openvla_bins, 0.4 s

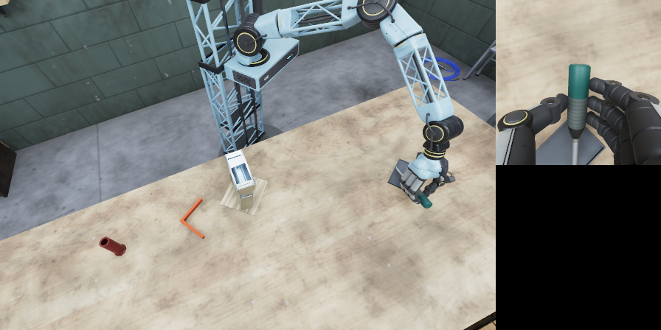R 673 110 947, 13 82 56, -99 14 3, 25, tips 0 -26 175, 30 23 178, 0 23 178, -30 22 178. Base. Camera 970, -10 -56 -82

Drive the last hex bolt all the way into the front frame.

112 117 138 131 151 162 17 128 128 128 128 128 128 128 128 128 128 128 128 128 128 128
